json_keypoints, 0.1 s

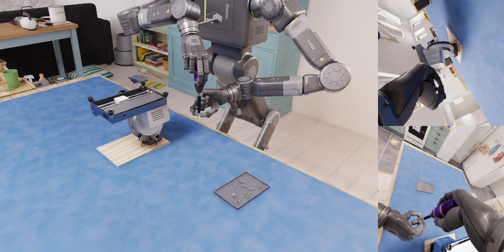R 364 181 269, -1 2 -100, 51 86 1, 28, tips 15 27 124, 23 71 124, 5 70 125, -10 43 56, -22 42 51. L 368 185 134, 92 33 -21, -34 94 0, 0, tips 18 -40 106, 19 -53 107, 7 -44 67, -10 -42 59, -21 -40 53. Base. Camera 1058 834 621, -62 -62 -49, -71 70 0
{"right": {"points": [364.5, 179.1, 388.7, 351.2, 160.5, 268.5, 375.9, 201.7, 269.0], "thumb": [15.0, 27.3, 124.1], "index": [23.2, 70.5, 124.5], "middle": [5.4, 70.2, 125.0], "ring": [-9.8, 42.7, 55.9], "little": [-21.9, 41.7, 50.8]}, "left": {"points": [257.7, 145.2, 158.3, 364.7, 194.5, 133.6, 371.5, 175.7, 133.5], "thumb": [17.9, -40.1, 106.1], "index": [19.1, -53.4, 106.5], "middle": [6.7, -43.6, 67.0], "ring": [-10.1, -42.1, 59.1], "little": [-21.2, -40.5, 53.4]}, "base": [0.0, 0.0, 0.000]}

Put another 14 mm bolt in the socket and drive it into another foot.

{"right": {"points": [363.4, 180.1, 387.9, 352.4, 168.9, 267.8, 372.6, 195.2, 268.1], "thumb": [17.7, 58.1, 111.3], "index": [21.3, 54.7, 119.7], "middle": [6.1, 56.0, 119.8], "ring": [-9.9, 42.2, 56.4], "little": [-21.6, 41.8, 50.7]}, "left": {"thumb": [17.7, -41.5, 104.8], "index": [19.1, -51.6, 105.4], "middle": [6.6, -43.7, 67.2], "ring": [-10.3, -42.2, 58.4], "little": [-20.8, -40.5, 53.4]}, "base": [0.0, -0.2, 0.000]}
